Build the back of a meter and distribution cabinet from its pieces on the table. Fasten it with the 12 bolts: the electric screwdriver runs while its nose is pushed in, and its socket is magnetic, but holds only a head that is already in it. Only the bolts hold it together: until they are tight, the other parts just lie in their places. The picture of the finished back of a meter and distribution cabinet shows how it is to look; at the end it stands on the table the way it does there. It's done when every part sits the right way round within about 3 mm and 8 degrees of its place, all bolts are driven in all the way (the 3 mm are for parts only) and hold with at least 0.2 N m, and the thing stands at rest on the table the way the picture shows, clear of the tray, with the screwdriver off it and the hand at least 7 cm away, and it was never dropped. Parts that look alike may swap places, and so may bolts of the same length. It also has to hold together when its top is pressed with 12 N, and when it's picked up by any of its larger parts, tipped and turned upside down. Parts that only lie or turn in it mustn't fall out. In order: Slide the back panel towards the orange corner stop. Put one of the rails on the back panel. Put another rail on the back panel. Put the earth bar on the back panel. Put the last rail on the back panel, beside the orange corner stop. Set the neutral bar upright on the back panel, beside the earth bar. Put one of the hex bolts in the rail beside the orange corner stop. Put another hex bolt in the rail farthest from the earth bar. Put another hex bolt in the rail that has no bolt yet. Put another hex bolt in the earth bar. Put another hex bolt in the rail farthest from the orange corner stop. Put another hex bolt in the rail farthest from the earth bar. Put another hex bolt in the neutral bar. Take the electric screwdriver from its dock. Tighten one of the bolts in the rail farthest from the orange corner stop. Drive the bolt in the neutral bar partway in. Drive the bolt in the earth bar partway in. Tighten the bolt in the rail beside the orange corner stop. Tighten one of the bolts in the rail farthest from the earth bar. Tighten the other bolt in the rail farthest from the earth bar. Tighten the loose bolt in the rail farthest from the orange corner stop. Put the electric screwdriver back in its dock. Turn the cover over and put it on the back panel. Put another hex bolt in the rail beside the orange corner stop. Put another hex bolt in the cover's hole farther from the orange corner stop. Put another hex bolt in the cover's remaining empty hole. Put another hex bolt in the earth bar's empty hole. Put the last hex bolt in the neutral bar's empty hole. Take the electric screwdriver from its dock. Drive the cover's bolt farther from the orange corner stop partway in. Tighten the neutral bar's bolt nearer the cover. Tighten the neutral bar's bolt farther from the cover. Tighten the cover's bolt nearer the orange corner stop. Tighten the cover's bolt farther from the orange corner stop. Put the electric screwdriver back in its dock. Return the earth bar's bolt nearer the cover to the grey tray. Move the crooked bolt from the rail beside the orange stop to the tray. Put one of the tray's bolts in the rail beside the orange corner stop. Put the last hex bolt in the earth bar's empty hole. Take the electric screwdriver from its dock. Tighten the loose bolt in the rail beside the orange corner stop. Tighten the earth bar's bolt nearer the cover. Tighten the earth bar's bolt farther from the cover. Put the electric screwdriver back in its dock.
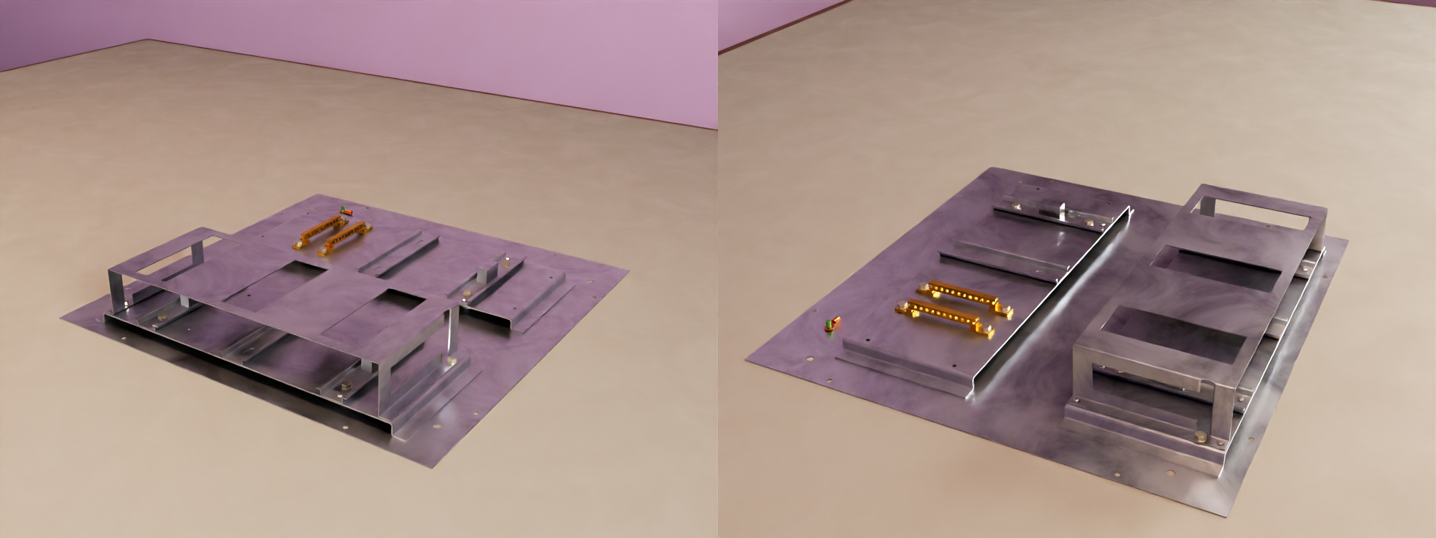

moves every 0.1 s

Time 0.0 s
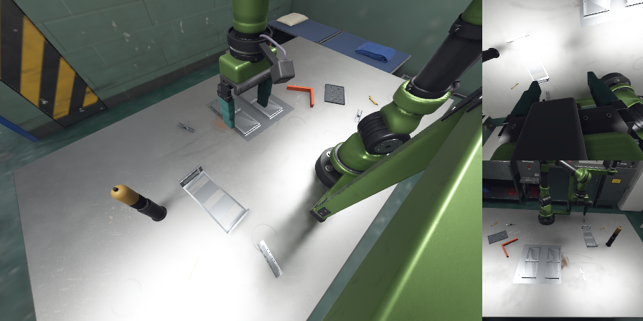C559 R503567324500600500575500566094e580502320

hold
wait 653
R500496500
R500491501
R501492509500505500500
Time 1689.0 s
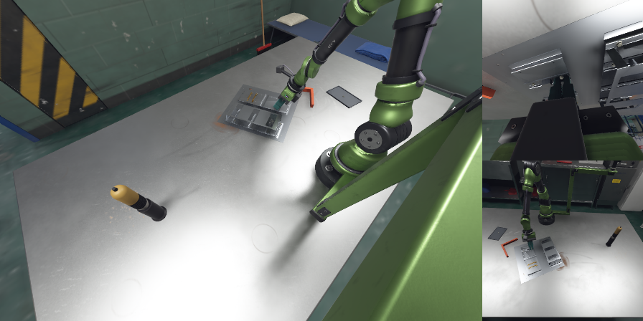C559 R541629404470593522447503415006e573510351

R499501501497500493500
R499501501497500493500
R499501501497500493500
R499501501497500492500e484505497
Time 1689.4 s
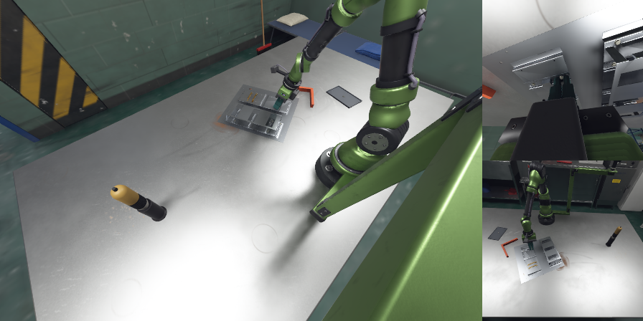C559 R541629404481597517448504415006e564511348

R498502501497500492500
R498502501497500493500
R498501501497500493500
R498501501498500493500
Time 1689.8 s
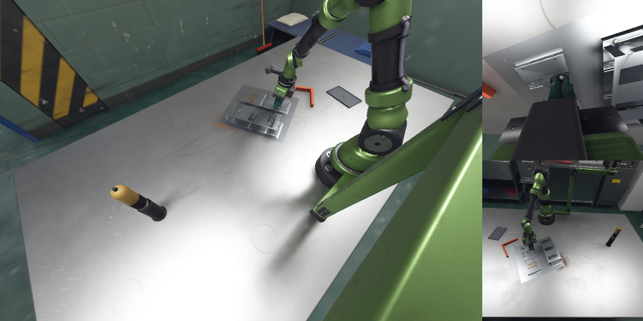C559 R541629404494599511449506414006e557514347

R498502501498500493500
R499502501497500493500
R499502501497500494500
R499502501498500494500
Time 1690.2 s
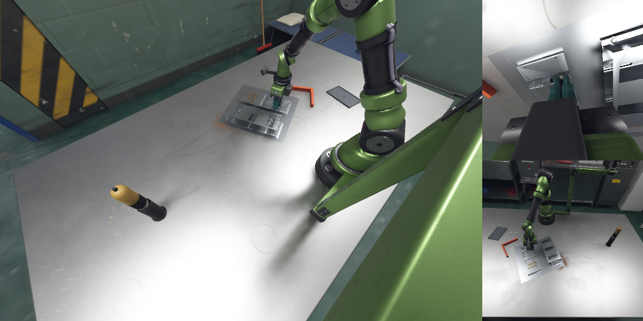C559 R541629404505600506449508414006e551517346

R499501501499500496500
hold
R499500501
hold
R499499500
hold
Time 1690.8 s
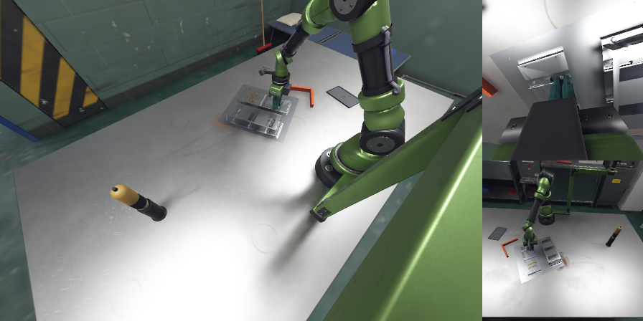C559 R541629404507600506450509414006e549518346

R500499500
R500499500
hold
hold
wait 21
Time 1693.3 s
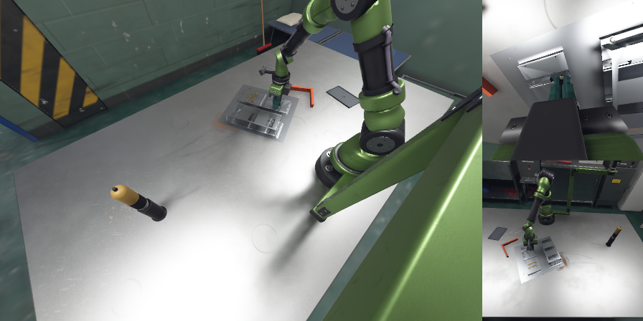C559 R541628404507600506450509414006e549518346

R501498500
R501495500
R501490501500499500500
R502485501500497501500
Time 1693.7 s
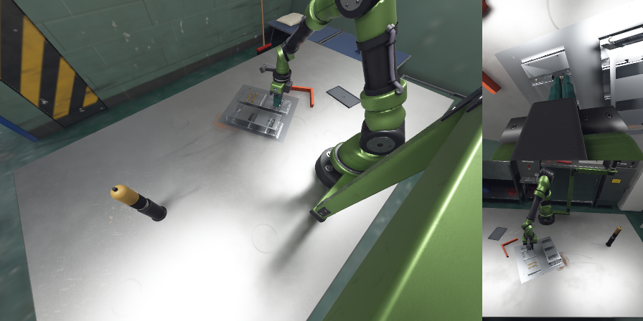C559 R541625404507600506451509413006e551517345

R508485502500490503500
R515490503500481505500
R520492504501473506500
R523492505501469508500
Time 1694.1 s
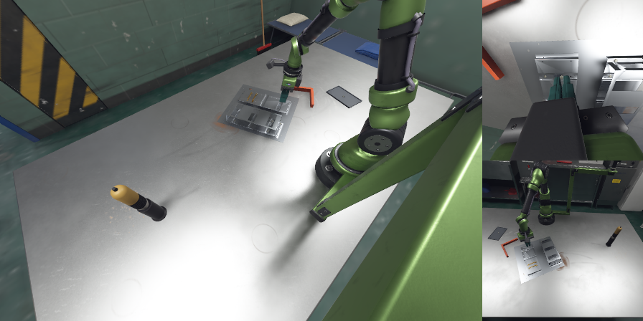C559 R548620406496600508481507402006e561511345

R524492505499467509500
R524493506498466509500
R524494506498465508500
R524495506497465508500
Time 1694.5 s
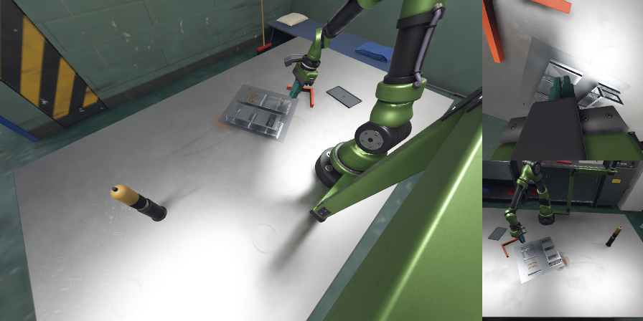C559 R559617408481598499531505405006e574509350

R525497505495465507500
R525498505494465507500
R524499505494465506500
R524500505493465505500
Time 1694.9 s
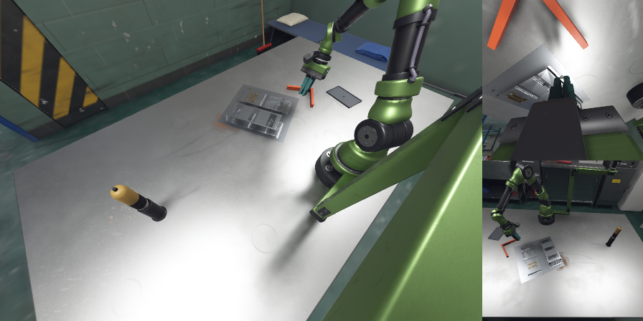C559 R570616411477595478575503434006e581513360

R524500505492465504500
R525500505492465503500
R525500504492466502500
R525501504491466500500
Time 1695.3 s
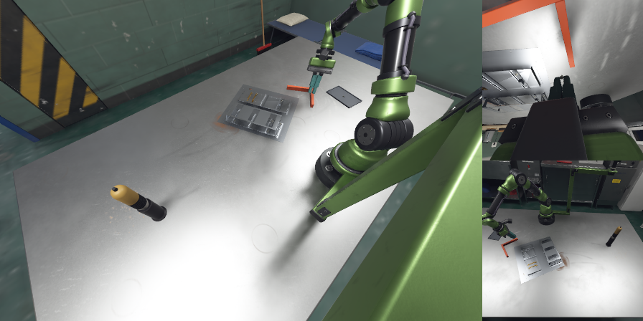C559 R581616413491590457598500480006e584521371

R525501504491465499500
R525501504492465498500
R525501505492465497500
R525501506492466496500
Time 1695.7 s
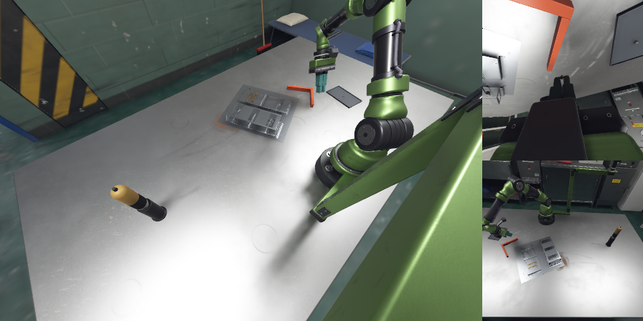C559 R592617415520583448594498534006e583528378

R525502506493466495500
R526503505494465494500
R525503505494465493500
R525502506495466493500
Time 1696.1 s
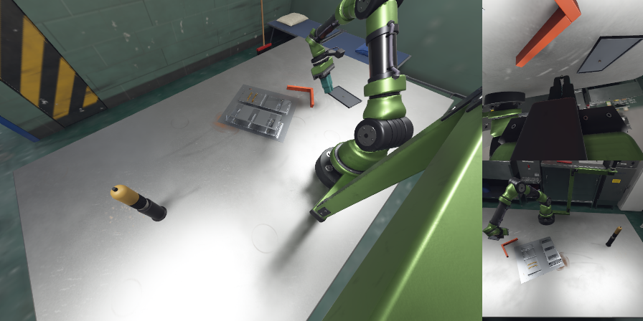C559 R604618417553575460564496577006e579529378

R524502506497466492500
R525503505498466492500
R525504505499466491500
R525505506500466491500
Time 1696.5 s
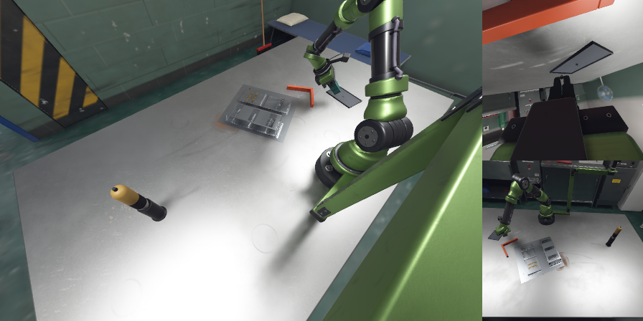C559 R615619420575565493515493599006e576524373

R525506507501466491500e499490489
R524507506502466492500
R522507505502468493500
R518507504503473494500e490501497
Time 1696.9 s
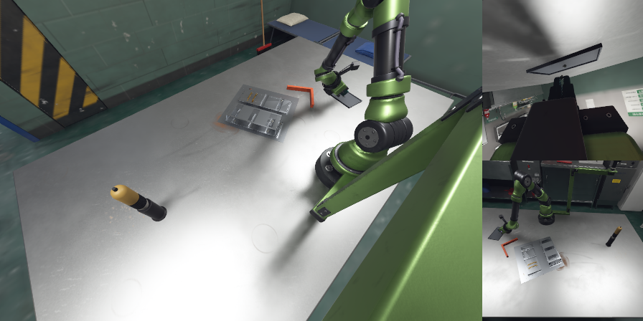C559 R625622422576556533465492593006e575521369

R516507503503476494500e487506503
R514508502502479495500
R510509502502483497500
R506510502502490498500
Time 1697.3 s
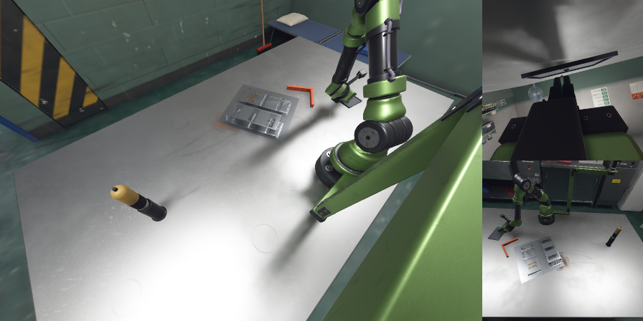C559 R631626423567550555440492580006e573524372

R502510502501496499500
R500505502500498500500
R500501501
R500500500
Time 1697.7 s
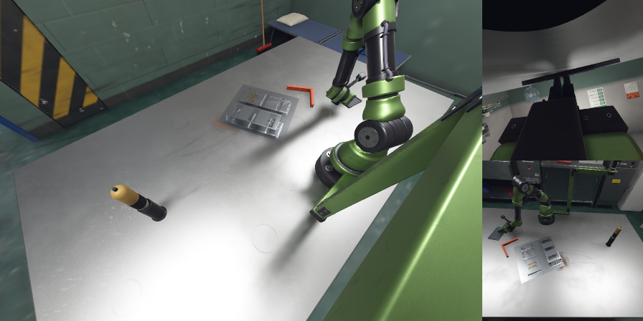C559 R631628424565550557438492578006e574526375

hold
hold
R500500500500500500514
R500500500500500500508
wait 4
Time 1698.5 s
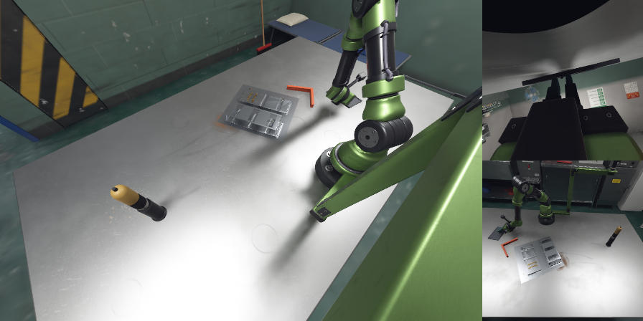C559 R631629423565550557438492578014e574526375

hold
hold
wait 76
R500498500500501500512
R500495500500503499500
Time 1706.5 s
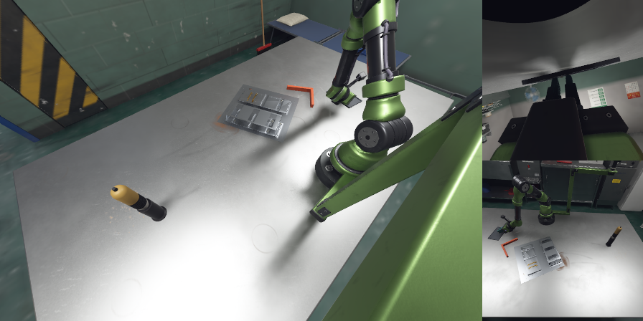C559 R631628423566549556439492579014e574526374

R500493501500507498500
R499495503500514497500
R499498504501521495500
R498500503500527493500e485520512
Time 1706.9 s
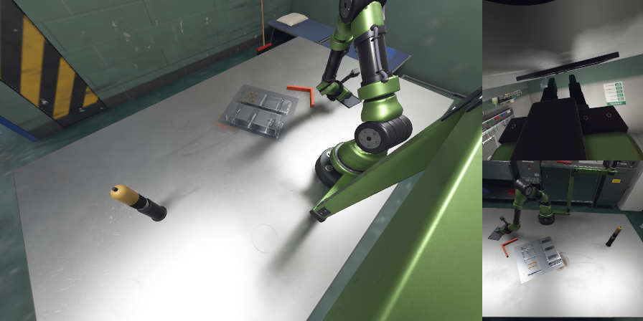C559 R631626425581544538460495591026e567529375

R498501502499530493500
R498502502499532494500
R498502502498530494500
R497502501498526495500
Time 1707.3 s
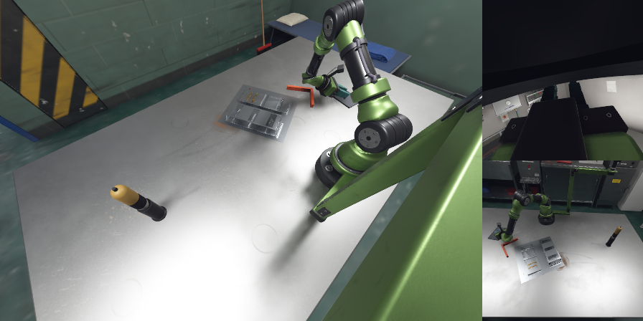C559 R630627426593536496505499600026e565541383

R498501501498520496500
R499500501499514497500
R500500501499508498500
R500500501
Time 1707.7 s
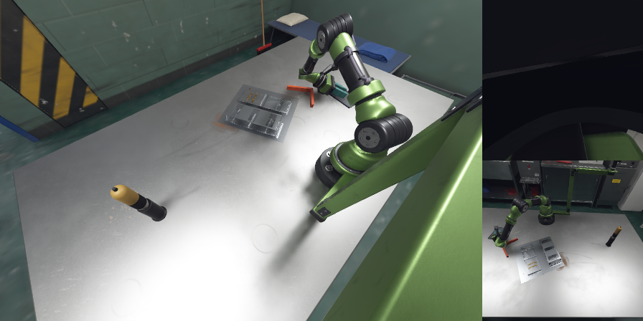C559 R629627426592532478523500597026e566550388

R500500501500500500500
hold
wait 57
R501500500500500500493
hold
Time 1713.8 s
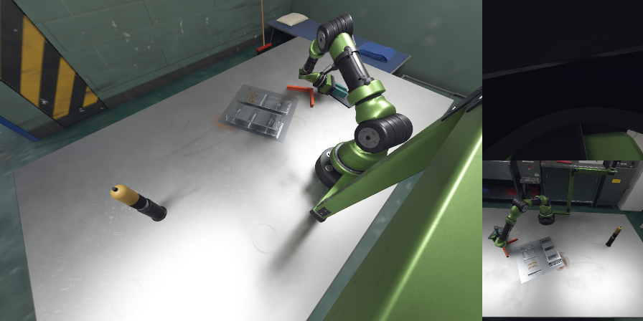C559 R629627427592533478523500597026e566551388

R502501500500499500500
R503502500500499500493
R502503500
R501505500500499500496
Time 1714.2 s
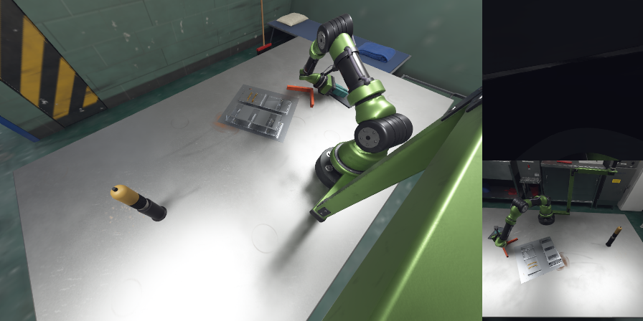C559 R630628427592532479522500598009e566551388

R500505500
hold
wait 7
R500500500
R500499500
